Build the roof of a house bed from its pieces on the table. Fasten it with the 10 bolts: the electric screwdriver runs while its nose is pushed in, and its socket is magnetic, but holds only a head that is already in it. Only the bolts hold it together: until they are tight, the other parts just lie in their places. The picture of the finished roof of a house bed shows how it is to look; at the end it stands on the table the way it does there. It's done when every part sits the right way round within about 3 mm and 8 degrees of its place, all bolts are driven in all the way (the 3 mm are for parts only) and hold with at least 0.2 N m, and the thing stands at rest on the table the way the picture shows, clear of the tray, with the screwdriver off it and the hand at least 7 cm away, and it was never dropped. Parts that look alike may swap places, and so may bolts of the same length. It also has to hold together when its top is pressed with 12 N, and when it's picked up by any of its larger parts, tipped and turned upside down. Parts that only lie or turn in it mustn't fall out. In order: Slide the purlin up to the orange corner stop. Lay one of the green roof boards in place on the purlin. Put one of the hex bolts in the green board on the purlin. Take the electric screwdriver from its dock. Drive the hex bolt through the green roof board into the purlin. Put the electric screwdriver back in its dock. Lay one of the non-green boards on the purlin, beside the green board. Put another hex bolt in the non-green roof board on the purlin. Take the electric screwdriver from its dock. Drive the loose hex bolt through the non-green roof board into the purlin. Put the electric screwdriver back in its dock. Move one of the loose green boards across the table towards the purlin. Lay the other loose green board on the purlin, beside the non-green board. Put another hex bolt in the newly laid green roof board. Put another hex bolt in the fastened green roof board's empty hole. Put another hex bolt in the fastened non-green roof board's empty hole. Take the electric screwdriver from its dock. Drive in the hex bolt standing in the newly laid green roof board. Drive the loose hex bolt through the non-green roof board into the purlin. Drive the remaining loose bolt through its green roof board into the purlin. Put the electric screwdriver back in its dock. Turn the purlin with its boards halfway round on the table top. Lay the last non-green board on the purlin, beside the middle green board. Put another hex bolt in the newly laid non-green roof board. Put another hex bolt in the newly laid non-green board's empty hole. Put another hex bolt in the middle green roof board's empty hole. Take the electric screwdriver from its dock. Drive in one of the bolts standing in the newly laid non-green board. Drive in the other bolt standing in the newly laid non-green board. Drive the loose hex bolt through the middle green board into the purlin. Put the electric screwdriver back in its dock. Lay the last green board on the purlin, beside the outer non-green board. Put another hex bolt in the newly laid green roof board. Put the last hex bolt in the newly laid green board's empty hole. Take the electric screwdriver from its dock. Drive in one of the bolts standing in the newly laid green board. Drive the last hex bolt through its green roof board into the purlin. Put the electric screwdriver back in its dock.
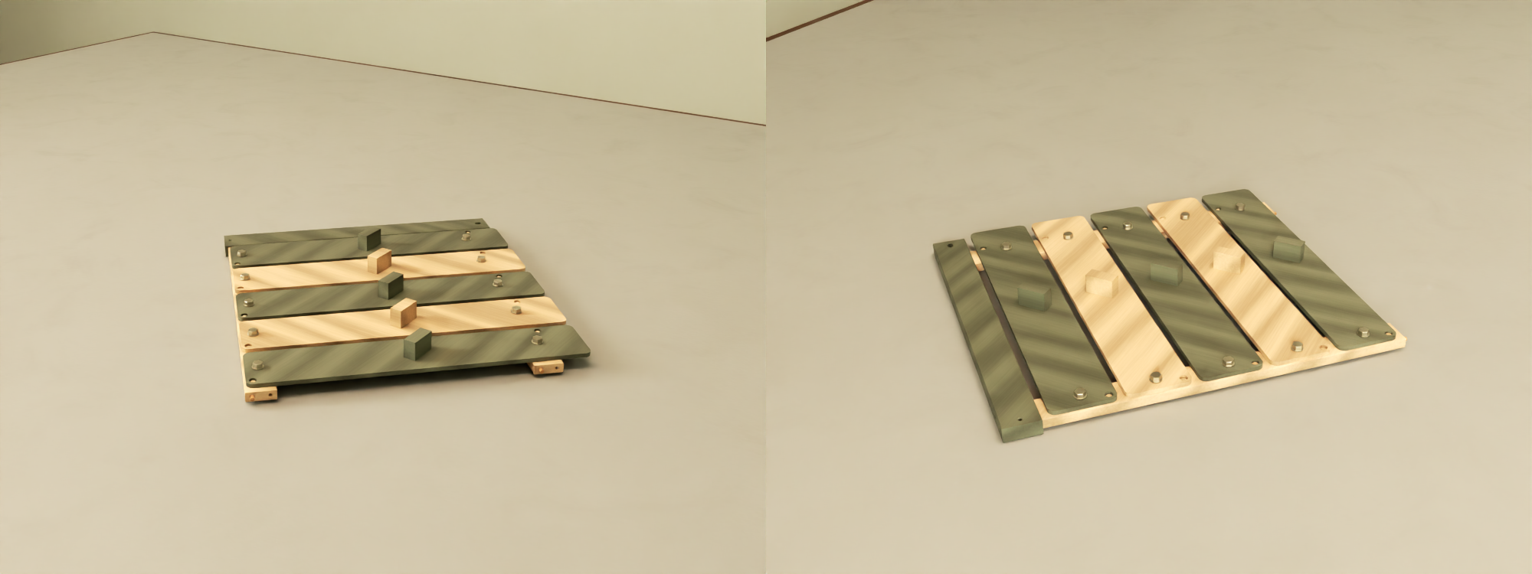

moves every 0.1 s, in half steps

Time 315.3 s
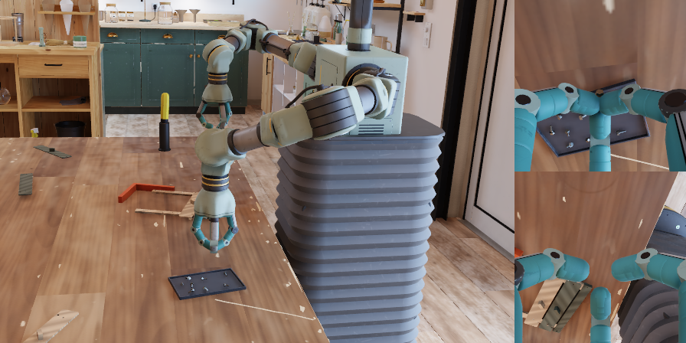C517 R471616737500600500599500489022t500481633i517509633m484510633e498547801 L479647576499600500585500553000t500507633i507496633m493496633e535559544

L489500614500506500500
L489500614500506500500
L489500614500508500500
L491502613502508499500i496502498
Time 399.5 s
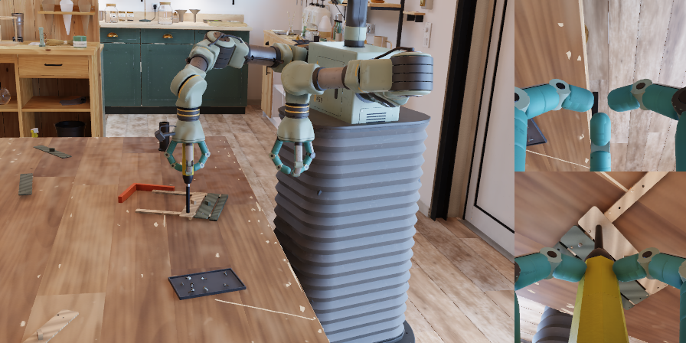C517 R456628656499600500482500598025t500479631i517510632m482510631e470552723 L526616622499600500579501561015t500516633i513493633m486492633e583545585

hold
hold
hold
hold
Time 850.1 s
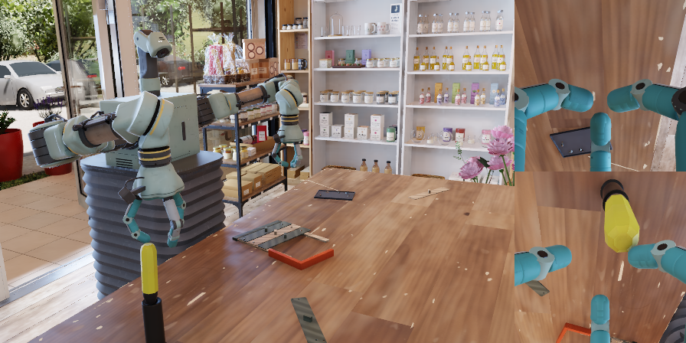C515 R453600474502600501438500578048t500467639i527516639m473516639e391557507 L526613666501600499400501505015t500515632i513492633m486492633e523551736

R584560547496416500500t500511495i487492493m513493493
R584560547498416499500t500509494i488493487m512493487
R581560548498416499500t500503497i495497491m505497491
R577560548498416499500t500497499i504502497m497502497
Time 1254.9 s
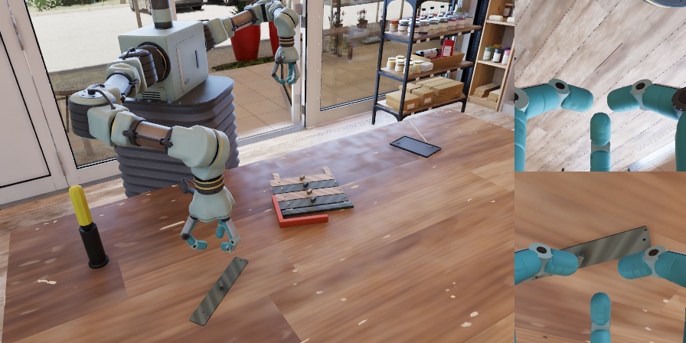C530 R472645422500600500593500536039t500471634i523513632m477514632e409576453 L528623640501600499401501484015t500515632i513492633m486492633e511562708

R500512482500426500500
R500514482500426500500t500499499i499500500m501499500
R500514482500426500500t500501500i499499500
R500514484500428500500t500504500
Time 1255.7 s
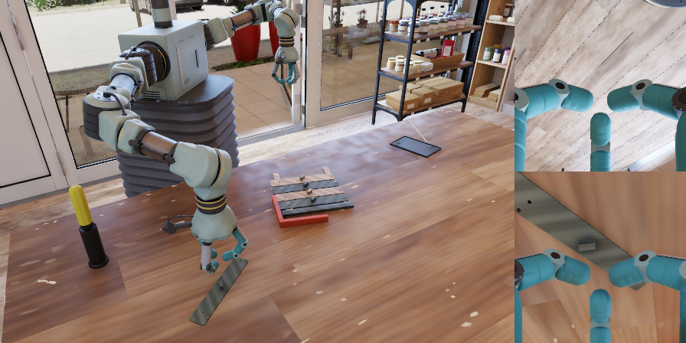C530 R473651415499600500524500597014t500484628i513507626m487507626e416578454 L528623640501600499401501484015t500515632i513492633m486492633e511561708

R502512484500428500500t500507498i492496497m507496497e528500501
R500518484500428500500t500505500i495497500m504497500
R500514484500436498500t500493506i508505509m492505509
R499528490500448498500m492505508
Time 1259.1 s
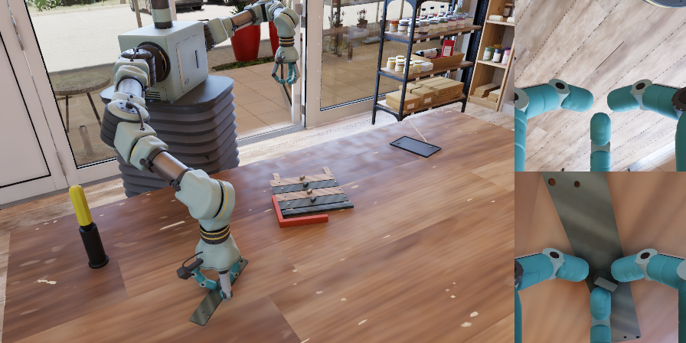C530 R473666410499600500467500594022t500481633i516509633m484510632e424584455 L528623640501600499401501484015t500515632i513492633m486492633e511561708

hold
Rt500501500i499499500m501500500
Rt500506500i496497500m504497500
hold
Rt500505500i495497500m504497500
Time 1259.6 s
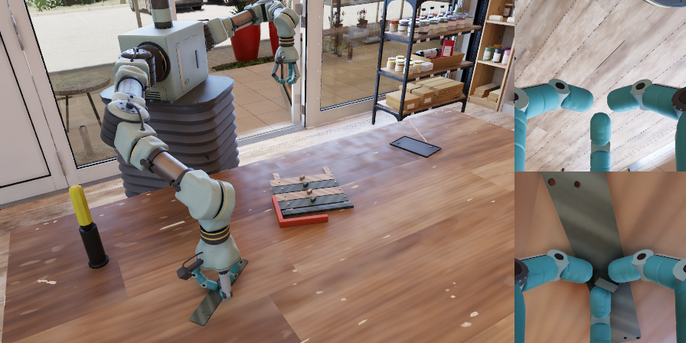C530 R473666410499600500467500594015t500485633i514507633m486508633e424584455 L528623640501600499401501484015t500515632i513492633m486492633e511561708

Rt500504500i495498500m504498500
Rt500504500i495498500m504498500
Rt500504500i495497500m505498500
Rt500500499i499499499m501500500
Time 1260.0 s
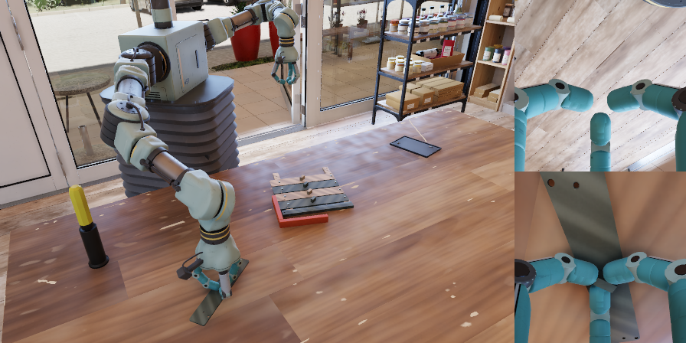C530 R473666410499600500467500594007t500489633i510506634m489506634e424584455 L528623640501600499401501484015t500515632i513492633m486492633e511561708

Rt500501498i497499497m503499497
hold
Rm503499498
Rt500501500
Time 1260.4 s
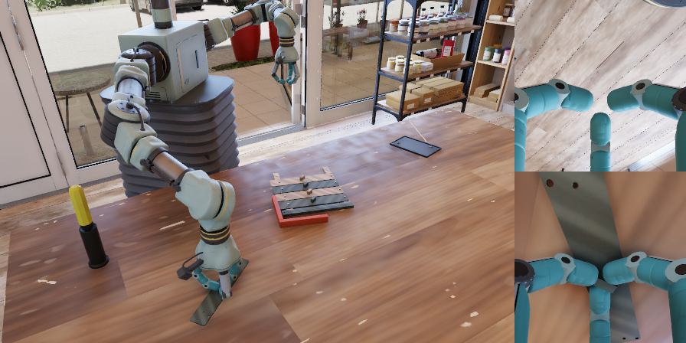C530 R473666410499600500467500594007t500489632i510505633m489506633e424584455 L528623640501600499401501484015t500515632i513492633m486492633e511561708

hold
hold
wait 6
R498494502
R498490502
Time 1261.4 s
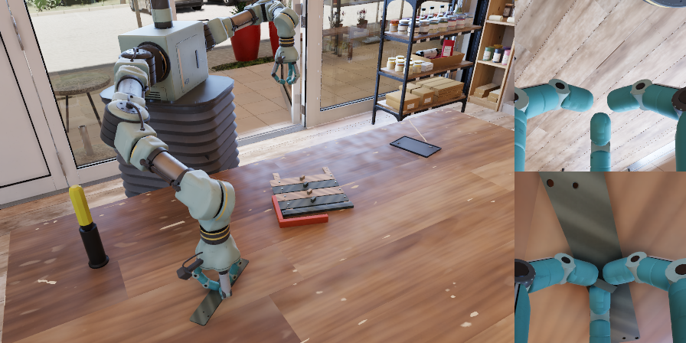C530 R473666410499600500467500594007t500489632i510505633m489506633e424584455 L528623640501600499401501484015t500515632i513492633m486492633e511561708

R498480502
R498468502
R499458506m503499498
R501452512
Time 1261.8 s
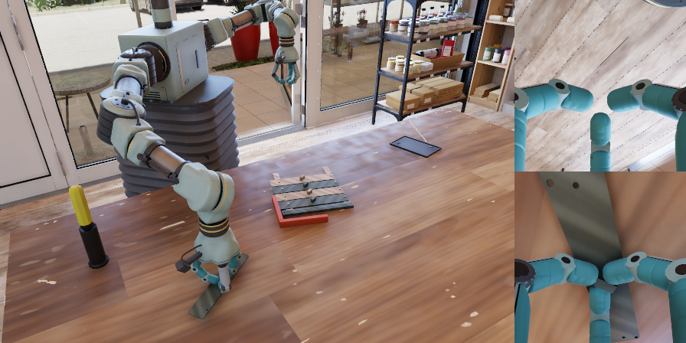C530 R473661410499600500467500594007t500489632i510505633m489506633e422582454 L528623640501600499401501484015t500515632i513492633m486492633e511561708

R506452524500504500500
R516460543500510500500
R526472564500514500500
R536486583500520500500
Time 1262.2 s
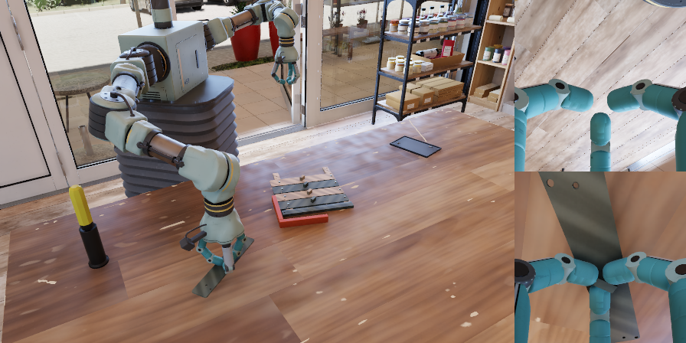C530 R477654419499600500474500596007t500489632i510505633m489506633e419578454 L528623640501600499401501484015t500515632i513492633m486492633e511561708

R545494596500522500500
R548498606500524500500
R546498608502524500500
R546498610502524500500
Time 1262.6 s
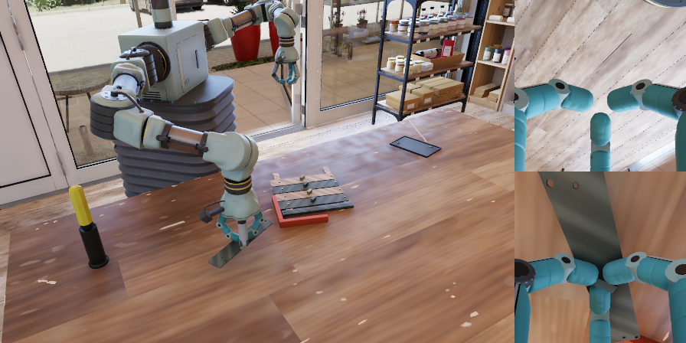C530 R486654438499600500489500599007t500489632i510505633m489506633e419578454 L528623640501600499401501484015t500515632i513492633m486492633e511561708

R544498608500526500500e537496505
R544498608500526500500
R544500606500526498500
R544500608502524498500i497500499
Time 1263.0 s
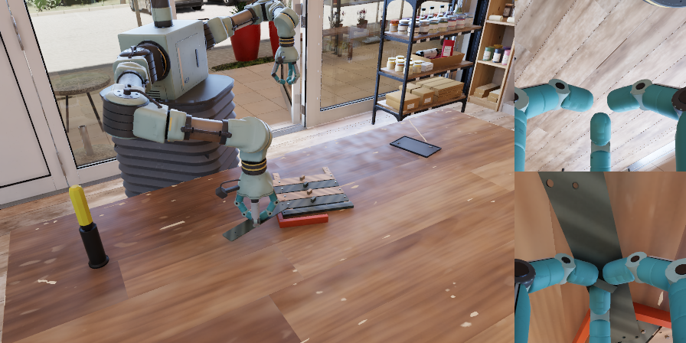C530 R495655458500600499505501600007t500489632i510505633m489506633e426578455 L528623640501600499401501484015t500515632i513492633m486492633e511561708

R546500608500524500500
R546500608500524500500
R546500606500524500500e572506521
R548500604502526500500
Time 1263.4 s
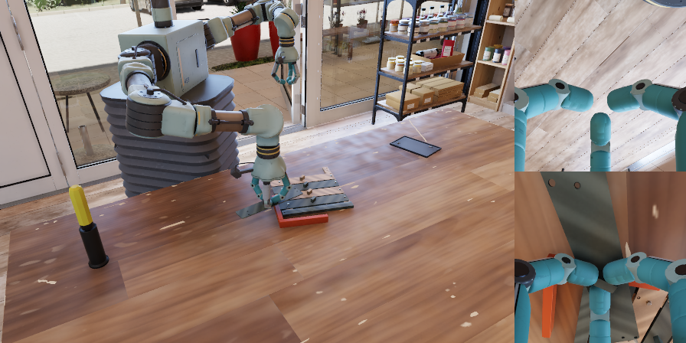C530 R504655478499600499521501598007t500489632i510506633m489506633e437579458 L528623640501600499401501484015t500515632i513492633m486492633e511561708

R552498604502526500500
R552498606502524498500i497499498
R550498606500524498500
R546500606500524498500
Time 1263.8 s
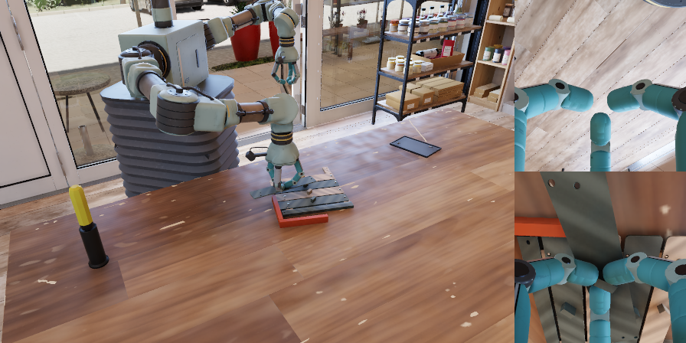C530 R514655498500600499537501593007t500489632i510506633m489506633e452581464 L528623640501600499401501484015t500515632i513492633m486492633e511561708

R542500605500524500500e583510550
R542500605500524500500
R542500601500524500500
R539502595500524498500
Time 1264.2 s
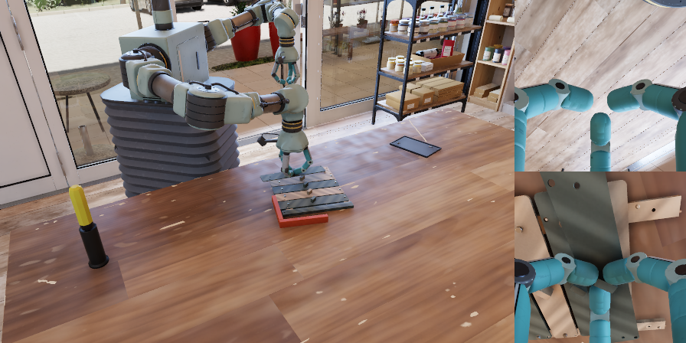C530 R523656518500600499551501586007t500489632i510506633m489506633e467583474 L528623640501600499401500484015t500515632i513492633m486492633e511562709

R532508583500520498500
R524516564502516500500
R516520543502510500500
R508520519
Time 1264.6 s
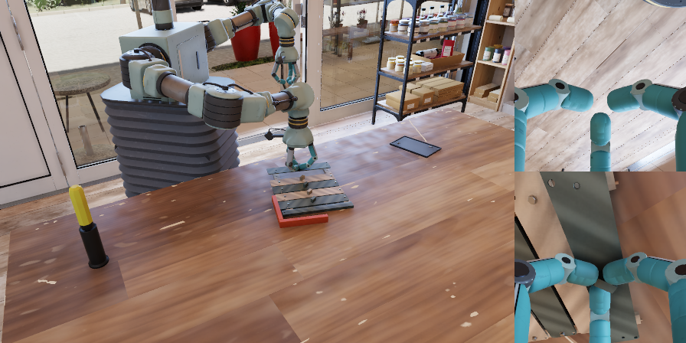C530 R527659529500600499559501581007t500489632i510506633m489506633e476587482 L529623641501600499401501484015t500515632i513492633m486492633e511562708

R501516506
R498508498500500498500
R498504498
hold
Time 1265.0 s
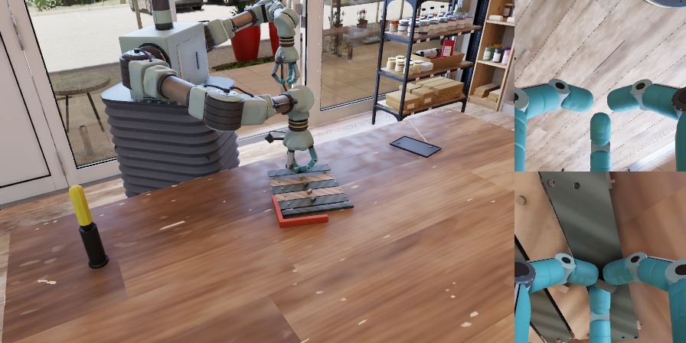C530 R528661530500600499559500581007t500489632i510506633m489506633e476589483 L528623640501600499401501484015t500515632i513492633m486492633e511562709

hold
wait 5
Rt500499500
hold
hold
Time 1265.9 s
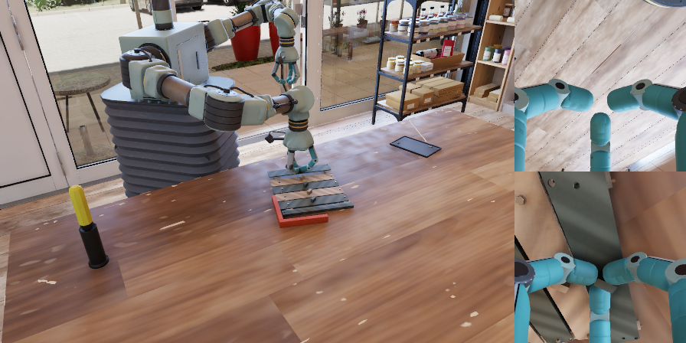C530 R528661530500600499559500581007t500489633i510506633m489506633e476589483 L529623640501600499401501484015t500515632i513492633m486492633e511562709

Rt500501499i497499498
hold
hold
hold
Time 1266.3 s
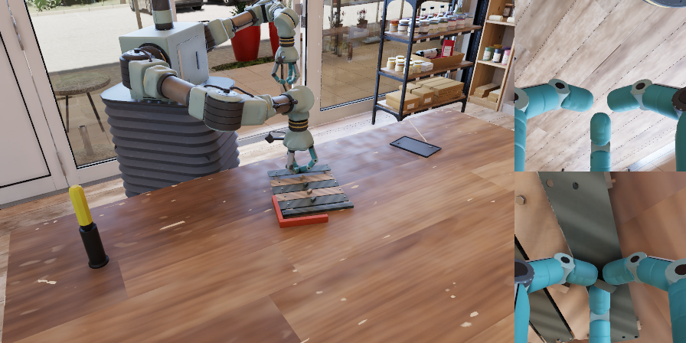C530 R528661530500600499559500581007t500489632i510505633m489506633e476589483 L529623640501600499401501484015t500515632i513492633m486492633e511562709

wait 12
Rt500501500
hold
hold
hold
hold
hold
hold
hold
hold
hold
hold
R498500498
R498504498502500500500
R498506498
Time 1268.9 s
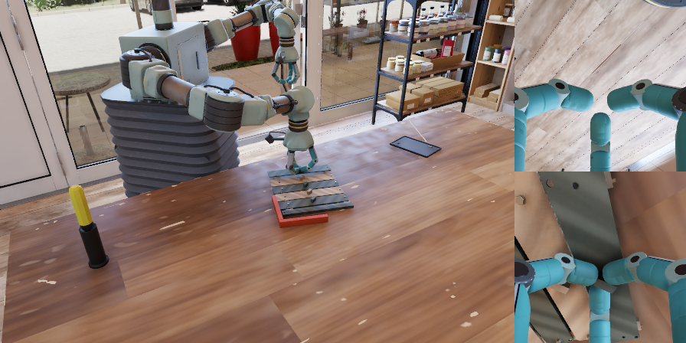C530 R528662529500600500559500581007t500489632i510505633m489506633e476589483 L529623640501600499401501484015t500515632i513492633m486492633e511562709

R498504498502498500500
R498502498502498500500
R498502500
R498502500
